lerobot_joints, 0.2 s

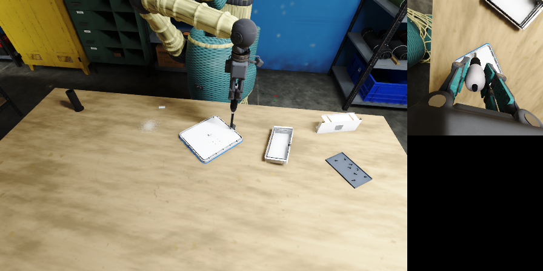R joints 140 -7 83 85 -39 -85 -29, 461 350 228, -1 -2 -100, 91 41 -2, 33. Torso joints 301. Base. Camera 1134 634 750, -57 -37 -73, -54 84 -1
{"j1.pos": 139.8, "j2.pos": -6.9, "j3.pos": 83.0, "j4.pos": 84.6, "j5.pos": -38.6, "j6.pos": -85.2, "j7.pos": -28.8, "grip.pos": 29, "t1.pos": 301.5, "forward.pos": 0.0, "left.pos": 0.0, "turn_left.pos": 0.0}

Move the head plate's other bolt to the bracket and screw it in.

{"j1.pos": 140.2, "j2.pos": -6.9, "j3.pos": 83.2, "j4.pos": 83.9, "j5.pos": -38.3, "j6.pos": -85.9, "j7.pos": -29.1, "grip.pos": 0, "t1.pos": 301.6, "forward.pos": 0.0, "left.pos": 0.0, "turn_left.pos": 0.0}
